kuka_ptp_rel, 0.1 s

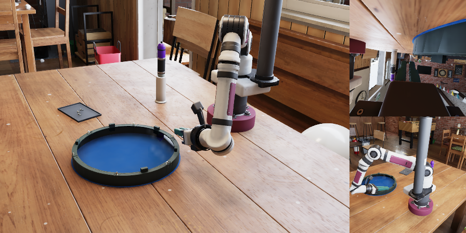R joints -49 66 90 -69 111 -50, 261 97 62, -7 -94 -33, 100 -8 0, 6. Camera 787 1018 585, -44 -80 -41, -88 47 3

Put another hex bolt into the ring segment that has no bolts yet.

PTP_REL {A1 0.34, A2 0.47, A3 -0.76, A4 -0.52, A5 0.13, A6 -0.19}
GRIP(0.1)
